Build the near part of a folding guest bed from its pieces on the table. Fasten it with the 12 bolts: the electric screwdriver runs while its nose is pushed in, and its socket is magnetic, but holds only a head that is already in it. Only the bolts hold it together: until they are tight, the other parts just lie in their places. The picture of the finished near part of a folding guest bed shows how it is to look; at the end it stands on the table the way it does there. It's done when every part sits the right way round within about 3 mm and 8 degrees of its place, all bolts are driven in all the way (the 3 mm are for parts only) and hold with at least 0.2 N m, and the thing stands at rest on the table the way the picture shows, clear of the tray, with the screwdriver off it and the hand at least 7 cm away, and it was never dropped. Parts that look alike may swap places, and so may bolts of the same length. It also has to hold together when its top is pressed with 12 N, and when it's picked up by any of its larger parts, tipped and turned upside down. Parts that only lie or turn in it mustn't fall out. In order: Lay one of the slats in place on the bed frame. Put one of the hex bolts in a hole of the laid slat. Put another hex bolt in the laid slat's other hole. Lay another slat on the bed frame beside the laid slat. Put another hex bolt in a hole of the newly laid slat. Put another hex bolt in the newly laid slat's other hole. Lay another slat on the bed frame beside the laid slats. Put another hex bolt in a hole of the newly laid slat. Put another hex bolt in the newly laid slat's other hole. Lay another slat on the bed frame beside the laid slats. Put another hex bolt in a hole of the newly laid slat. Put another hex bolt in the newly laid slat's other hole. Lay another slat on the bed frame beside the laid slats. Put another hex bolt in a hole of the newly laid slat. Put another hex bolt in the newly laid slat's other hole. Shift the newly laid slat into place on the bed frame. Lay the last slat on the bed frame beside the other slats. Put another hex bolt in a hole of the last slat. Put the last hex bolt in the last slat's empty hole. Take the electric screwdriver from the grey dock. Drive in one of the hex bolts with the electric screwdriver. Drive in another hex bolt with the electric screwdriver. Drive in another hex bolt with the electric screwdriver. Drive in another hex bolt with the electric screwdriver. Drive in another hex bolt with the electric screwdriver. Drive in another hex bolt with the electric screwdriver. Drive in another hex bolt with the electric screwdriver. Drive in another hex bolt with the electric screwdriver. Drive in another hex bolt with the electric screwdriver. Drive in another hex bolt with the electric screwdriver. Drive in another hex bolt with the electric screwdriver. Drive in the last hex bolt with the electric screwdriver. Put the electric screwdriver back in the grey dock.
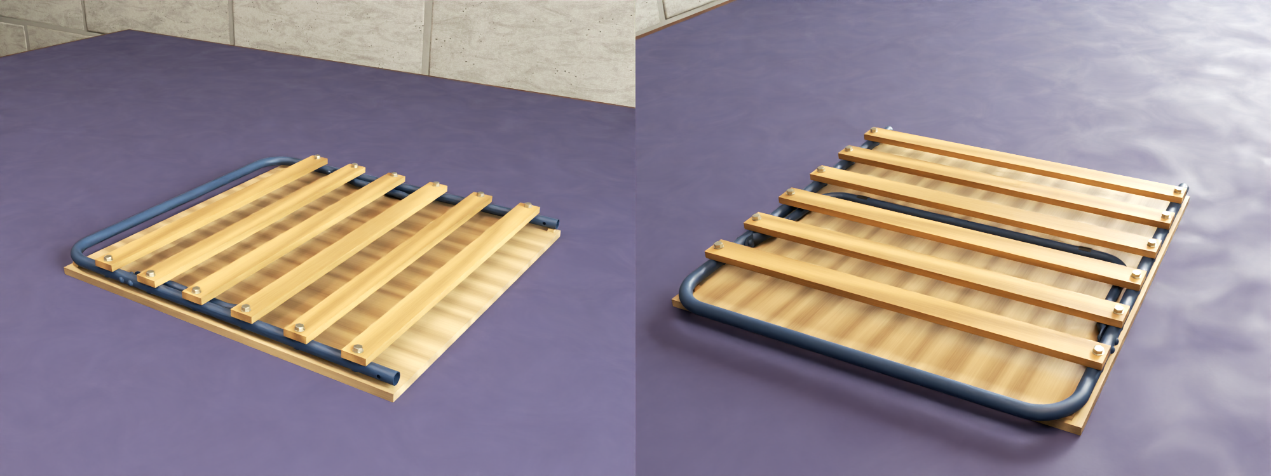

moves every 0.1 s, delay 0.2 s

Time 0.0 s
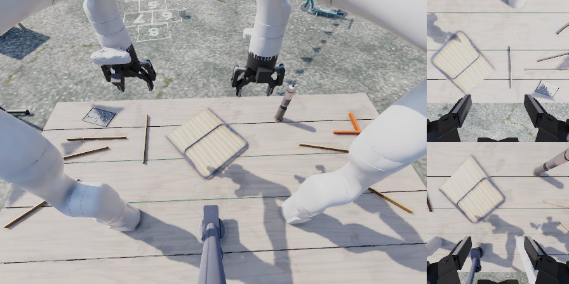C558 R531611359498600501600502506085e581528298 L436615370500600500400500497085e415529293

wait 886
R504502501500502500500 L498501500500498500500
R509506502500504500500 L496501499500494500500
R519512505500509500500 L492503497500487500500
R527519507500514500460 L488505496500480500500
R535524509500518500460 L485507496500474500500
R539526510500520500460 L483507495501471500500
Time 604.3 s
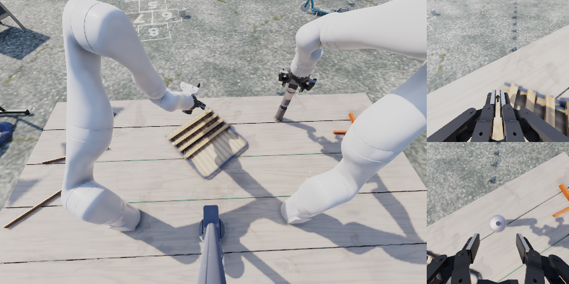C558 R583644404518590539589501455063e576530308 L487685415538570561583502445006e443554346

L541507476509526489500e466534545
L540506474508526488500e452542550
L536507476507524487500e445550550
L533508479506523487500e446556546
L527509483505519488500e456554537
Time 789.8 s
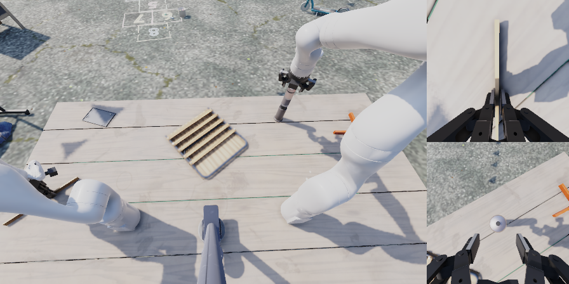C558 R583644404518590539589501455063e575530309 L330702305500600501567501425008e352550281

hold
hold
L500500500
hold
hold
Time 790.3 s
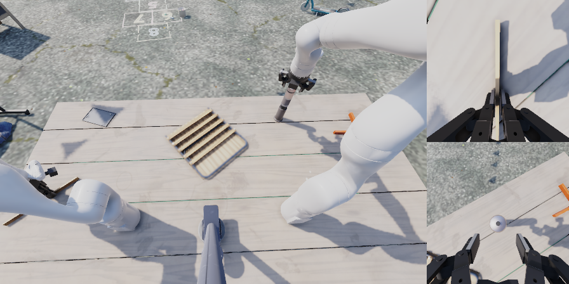C558 R583644404518590539589501455063e575530309 L330702305500600501567501425008e352550281

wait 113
L500500500500500500524
hold
L500498500
L501495499
L502493497
L504495495
L506497495
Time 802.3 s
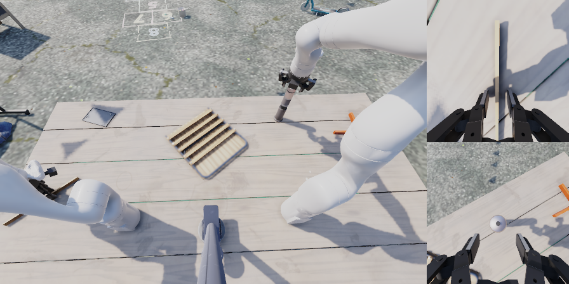C558 R583644404518590539589501455063e575530308 L330701305500600501567501425032e353549280

L506499495
L505500495
L504501494
L503500495
L502500497499500500500
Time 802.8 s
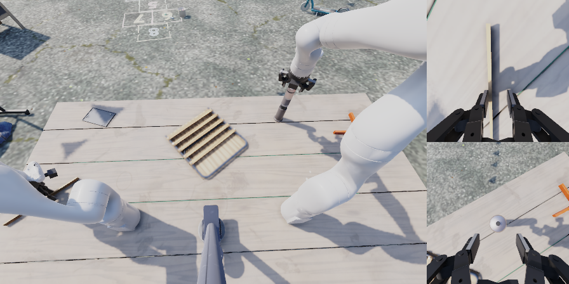C558 R583644404518590539589501455063e575530308 L333700302500600501567501425032e355548279

hold
hold
hold
hold
hold
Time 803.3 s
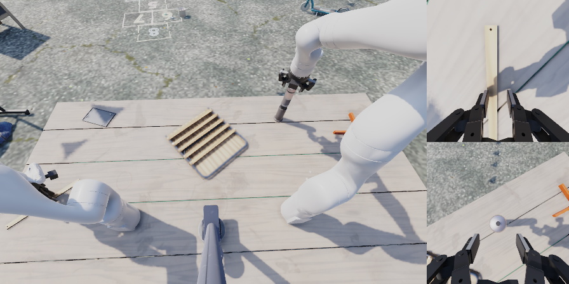C558 R583644404518590539589501455063e575530308 L333700301500600500567500425032e355547279

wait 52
L500500501
L498500503
L496500505
L496502505
L497503504
L498504502
L498504501
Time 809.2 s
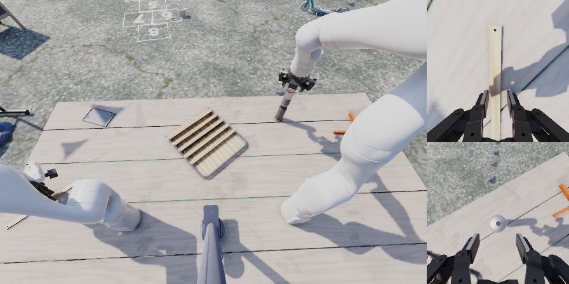C558 R583644404518590539589501455063e575530309 L332700303500600500567500425032e354548280

L500504500
L500503500
hold
hold
L500500500500500500477
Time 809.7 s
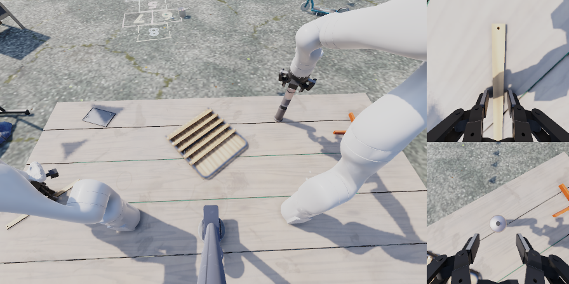C558 R583644404518590539589501455063e575530309 L332702303500600500567500425032e352549281

hold
hold
hold
hold
hold
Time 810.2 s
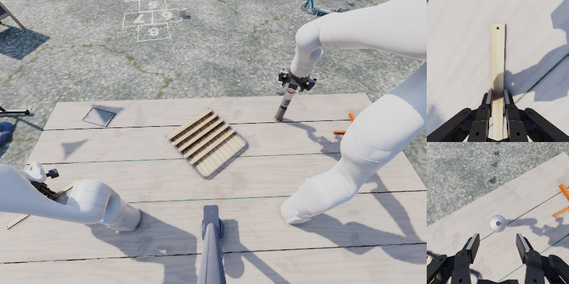C558 R583644404518590539589501455063e575530309 L332702303500600500567500425017e353549281

hold
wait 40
L500500500501500500515
L497499503
L494498506
L494494507
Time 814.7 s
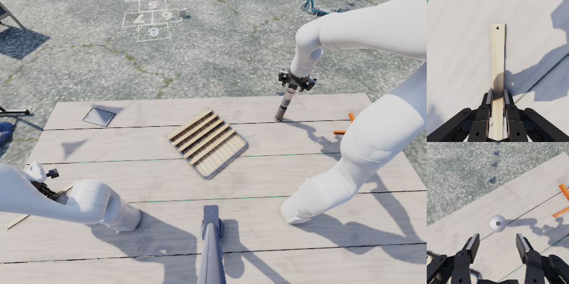C558 R583644404518590539589501455063e575530308 L331702303500600500567501425017e353549281

L500489505
L507485512
L516484523
L523486535
L527487541500500500478
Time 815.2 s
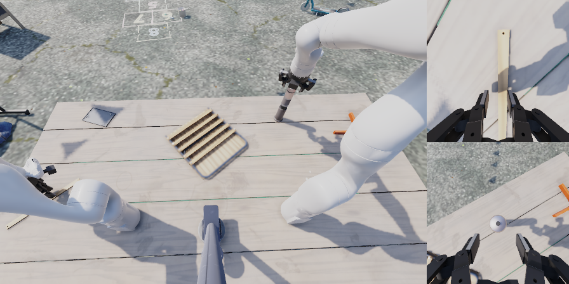C558 R583644404518590539589501455063e575530309 L332697308500600501566501425032e357546283

L532490544
L533490543
L535492543
L535492543
L537494541
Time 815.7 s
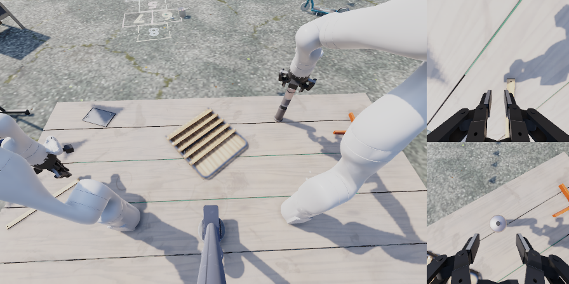C558 R583644404518590539589501455063e575530308 L347691330499600500567501425010e367541298

L537494539
L540494537
L542494536
L544496534
L544497532
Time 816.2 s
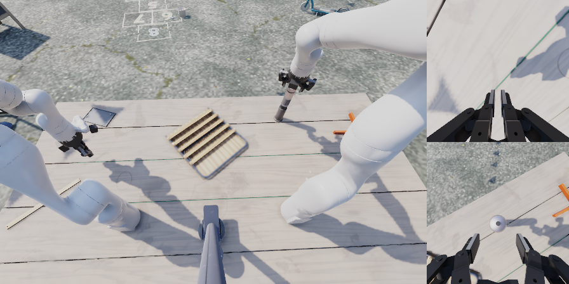C558 R583644404518590539589501455063e575530308 L367687350499600500567501425010e377540312

L545497529500501499500
L546497527
L548498525
L550499524
L551499520
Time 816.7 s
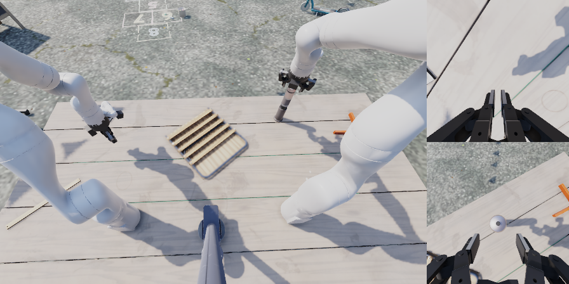C558 R583644404518590539589501455063e575530308 L390686366500600500566500425010e387541324

L550498518
L551497515
L553497513
L555498510
L555500508
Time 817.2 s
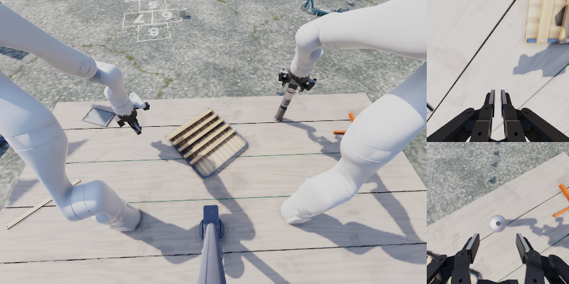C558 R583644404518590539589501455063e575530308 L417685376500600500566500425010e401542333

L555501504
L555500502
L555501499
L555502498
L555501495
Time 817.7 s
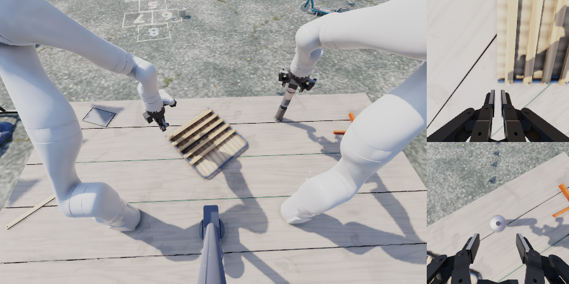C558 R583644404518590539589501455063e575530309 L446685378500600500566500425010e417545340

L555500492
L553501490e530508505
L552502489
L553504487
L554505485
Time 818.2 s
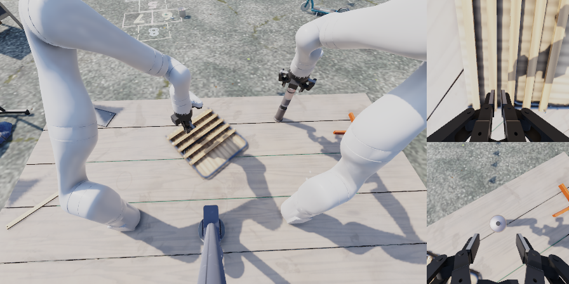C558 R583644404518590539589501455063e575530309 L474685375500600500566501425010e434548342

L552506484
L549506482
L545507481
L540509482
L533511485
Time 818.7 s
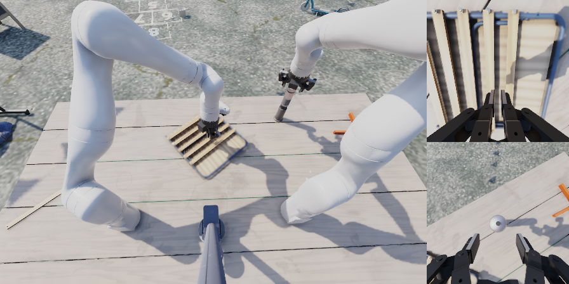C558 R583644404518590539589501455063e575530309 L501688367499600500566501425010e452554342

L525513489
L513513494
L505511499
L500507501
L500503500
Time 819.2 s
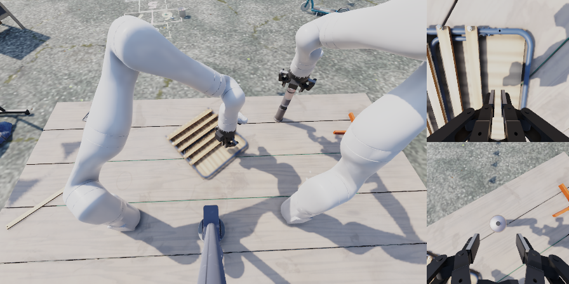C558 R583644404518590539589501455063e575530308 L514694361499600500566501425010e462559341

hold
hold
hold
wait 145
L500497500
L500491500
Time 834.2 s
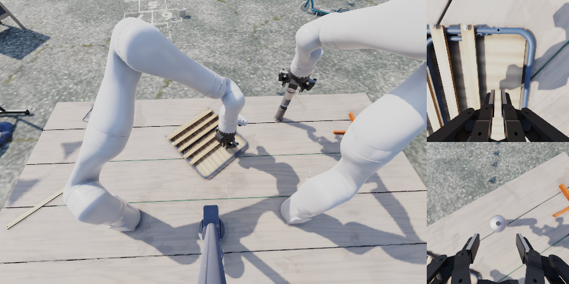C558 R583644404518590539589501455063e575530309 L514695361500600501566501425010e462560342

L497486502
L490486505
L479489509
L467490513
L457490517
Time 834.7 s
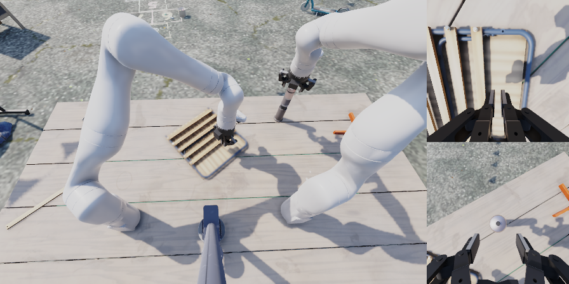C558 R583644404518590539589501455063e575530308 L510690363500600501566501425010e457556341

L451491519499500500500
L449492519499500500522
L446493518
L446495515
L448496513
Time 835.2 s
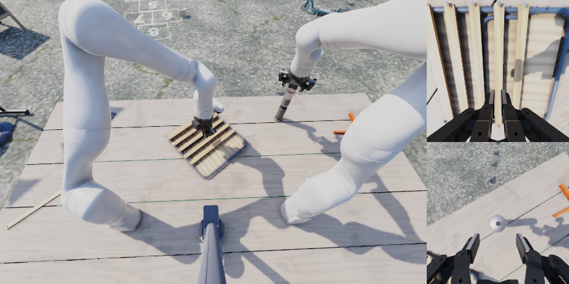C558 R583644404518590539589501455063e575530308 L485685372500600500566500425012e439549342

L449497510
L447497509
L445497508
L445498506
L446499503
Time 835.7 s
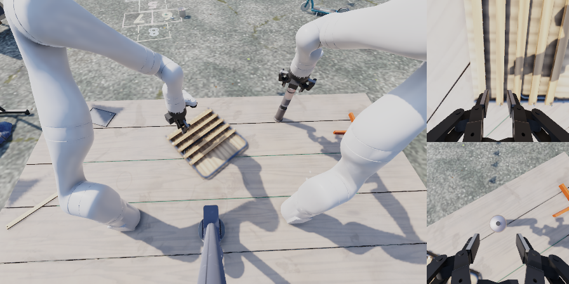C558 R583644404518590539589501455063e575530308 L457683377500600500566500425032e422545340

L446500501e467495492
L446500498
L447499495
L446498492
L445500489
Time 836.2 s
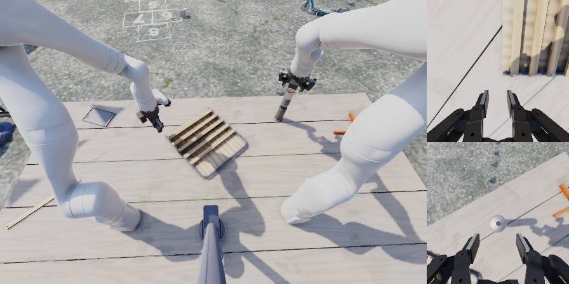C558 R583644404518590539589501455063e575530308 L429683377500600500566500425032e405542335

L445501487
L446501485
L447500482
L449502479500499500500
L451502477
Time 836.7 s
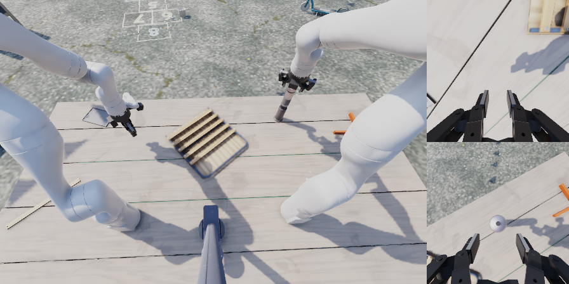C558 R583644404518590539589501455063e575530309 L400683370500600500566500425032e391540325

L453502474
L455501472
L456501470
L456502467
L457503465
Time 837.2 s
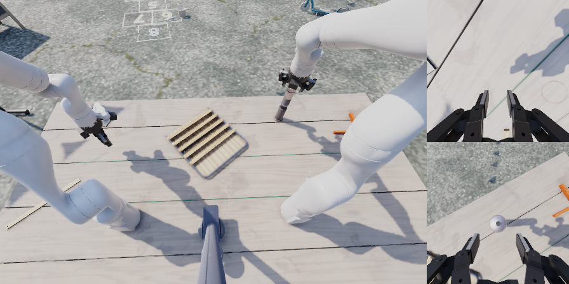C558 R583644404518590539589501455063e575530308 L376684356500600500566500425032e381539313

L459503464
L462503463
L464504461
L464505459
L465506458
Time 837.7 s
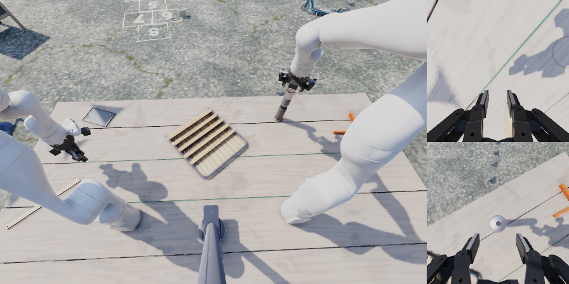C558 R583644404518590539589501455063e575530309 L355686337501600500566500425032e373539300

L467506458
L469506458
L470507457
L474509460
L478510467
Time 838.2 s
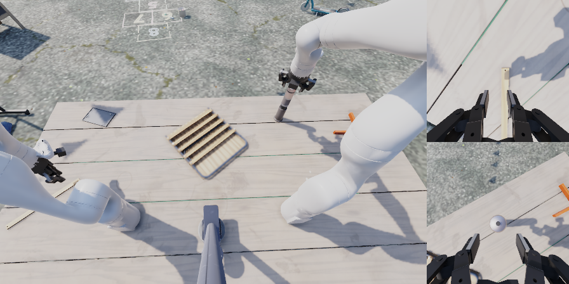C558 R583644404518590539589501455063e575530309 L338689315501600500566500425032e365541286

L484511477
L489510485
L495508493
L498504497
hold
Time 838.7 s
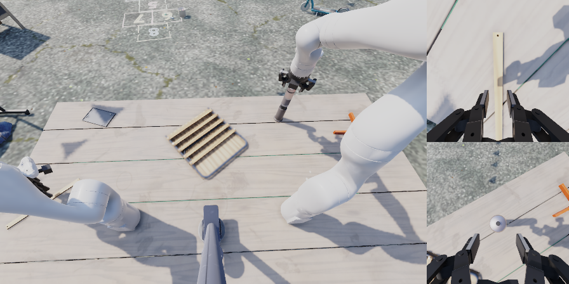C558 R583644404518590539589501455063e575530308 L331694303501600500567500425032e359545279

hold
hold
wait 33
L500501500
L500502500
L501505500500499500500
